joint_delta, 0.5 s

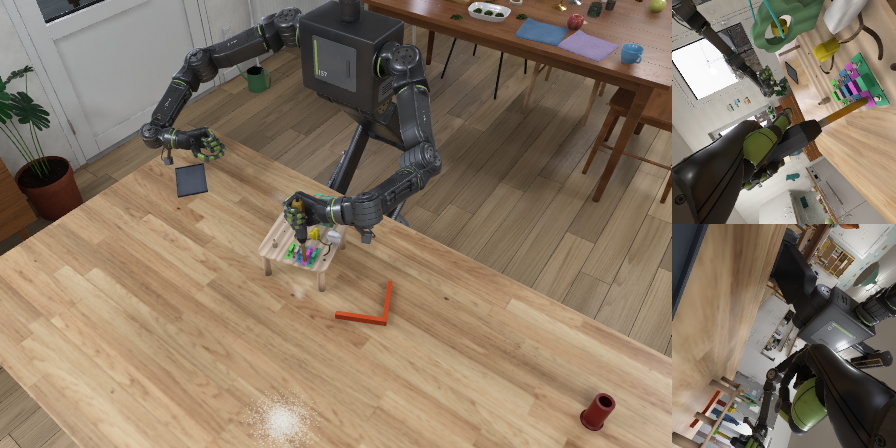R joints 68 42 -88 55 -17 101 -17, 474 -163 902, 16 98 -12, -99 16 -1, 0, tips 17 39 106, 19 51 108, 6 43 70, -10 41 62, -22 40 56. L joints 59 39 -29 57 114 -76 -150, 657 257 999, 83 -46 -32, 51 86 8, 0, tips 65 -96 79, 21 -30 71, 5 -28 60, -11 -27 54, -27 -32 60. Torso joints 373. Base. Camera 1253 895 1890, -55 -43 -71, -60 80 -2

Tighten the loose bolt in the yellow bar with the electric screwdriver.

Rt500502499i500500499m500500501r500500500l500500500 L498500502500501501498500t498500501i499499497m500498499r500498497l500499498 B500500500
